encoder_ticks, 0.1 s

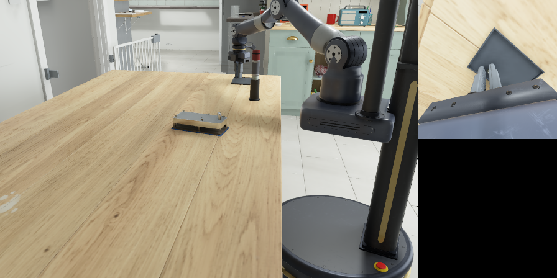R joints 32 72 33 0 75 -104, 617 -343 24, 0 0 -100, -95 31 0, 11. Torso joints 430. Base. Camera -123 1369 429, 44 -82 -38, -88 -47 0
2408,2868,2427,2049,2896,868,11,430,0,0,2048

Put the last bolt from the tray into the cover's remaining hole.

2408,2873,2425,2049,2892,869,11,430,0,0,2048
